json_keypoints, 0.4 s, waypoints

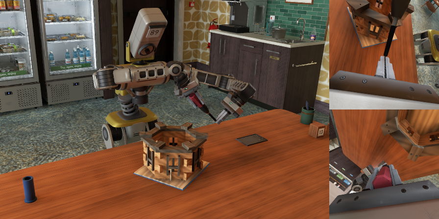R 458 83 299, 19 56 -81, -59 -59 -55, 30. L 444 219 178, -23 -65 -73, -97 12 20, 2. Base. Camera 1688 -857 827, -80 49 -34, 52 85 1
{"right": {"points": [435.2, 16.0, 395.4, 472.1, 98.0, 312.3, 442.9, 68.7, 285.1]}, "left": {"points": [471.1, 296.9, 265.4, 433.4, 220.3, 180.3, 454.4, 217.8, 176.1]}, "base": [0.0, 0.0, 0.000]}

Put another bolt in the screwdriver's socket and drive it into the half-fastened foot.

{"right": {"points": [430.9, 12.2, 389.6, 460.6, 91.8, 304.3, 452.8, 78.5, 291.5]}, "left": {"points": [473.8, 294.1, 265.3, 434.2, 217.4, 181.4, 453.5, 214.8, 177.1]}, "base": [0.0, -0.1, 0.000]}
